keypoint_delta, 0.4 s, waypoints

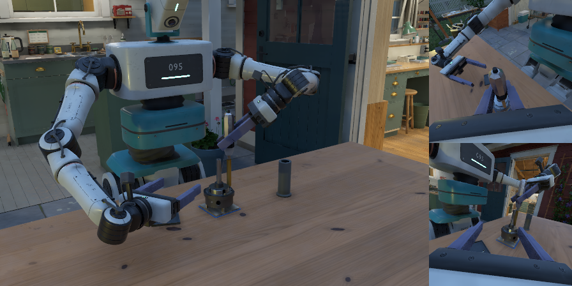R -101 427 983, 43 6 90, 90 0 -43, 100. L 18 345 1094, -77 64 -3, -4 0 100, 30. Base. Camera 540, 0 30 95, 100 1 0

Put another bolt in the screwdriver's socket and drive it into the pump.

R500500500505501499496501502 L500505500501500471499500530 B500500500
